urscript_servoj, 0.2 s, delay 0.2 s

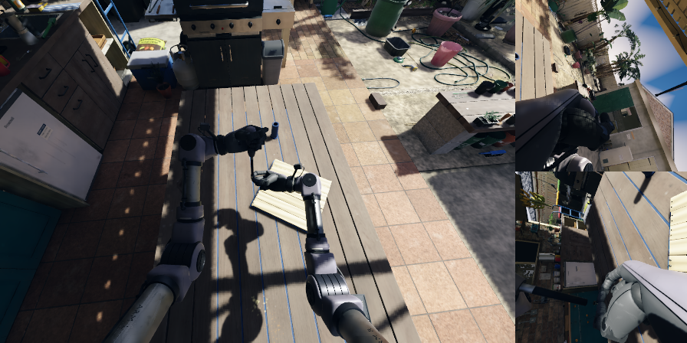R joints 21 -7 81 65 -79 53, 549 25 990, -25 96 15, 73 29 -62, 0, tips 16 41 108, 21 52 109, 5 45 63, -12 43 56, -28 40 51. L joints 36 -5 81 87 -80 47, 586 -32 1190, -46 -84 28, -82 52 22, 0, tips 35 -62 103, 21 -36 70, 5 -35 69, -11 -32 64, -26 -32 57. Torso joints 601. Base. Head 0 60. Camera 227 0 1617, 50 0 -87, 0 -100 0
servoj([0.3694, -0.1197, 1.4128, 1.1396, -1.3715, 0.9311]) # right
rq_move(255) # right
set_thumb([0.016, 0.041, 0.108]) # right
set_index([0.021, 0.052, 0.109]) # right
set_middle([0.005, 0.045, 0.063]) # right
set_ring([-0.012, 0.043, 0.056]) # right
set_little([-0.028, 0.040, 0.051]) # right
servoj([0.6346, -0.0882, 1.4106, 1.5098, -1.3984, 0.8170]) # left
rq_move(255) # left
set_thumb([0.035, -0.062, 0.103]) # left
set_index([0.021, -0.036, 0.070]) # left
set_middle([0.005, -0.035, 0.069]) # left
set_ring([-0.011, -0.032, 0.064]) # left
set_little([-0.026, -0.032, 0.057]) # left
set_torso([0.601])
set_base([0.000, 0.000, 0.0000])
set_head([-0.0015, 1.0478])

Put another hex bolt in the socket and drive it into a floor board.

servoj([0.3717, -0.1201, 1.4282, 1.1361, -1.3784, 0.9473]) # right
set_thumb([0.018, 0.044, 0.107]) # right
set_index([0.020, 0.046, 0.104]) # right
set_ring([-0.012, 0.043, 0.057]) # right
servoj([0.6363, -0.0886, 1.4117, 1.5056, -1.4002, 0.8184]) # left
set_thumb([0.035, -0.064, 0.103]) # left
set_index([0.020, -0.044, 0.056]) # left
set_middle([0.007, -0.043, 0.058]) # left
set_ring([-0.010, -0.045, 0.055]) # left
set_little([-0.026, -0.041, 0.049]) # left
